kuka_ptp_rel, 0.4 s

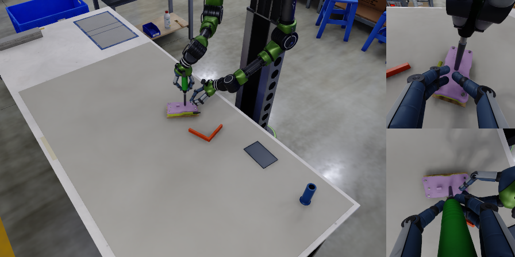R joints -37 10 84 -36 -80 -110, 490 13 934, -2 1 -100, -86 52 2, 16, tips 0 -17 145, 12 15 146, -12 17 146. L joints -12 -14 76 81 -47 8, 455 43 845, 78 -28 -56, -34 -94 0, 4, tips 0 11 145, 12 -10 146, -12 -10 146. Torso joints 795. Base. Camera 1246 1074 1995, -42 -55 -73, -79 61 0

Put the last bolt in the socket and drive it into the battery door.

R: PTP_REL {A1 0.01, A2 -0.06, A3 -0.73, A4 -0.08, A5 0.64, A6 0.46}
R: GRIP(0.9)
L: GRIP(3.7)
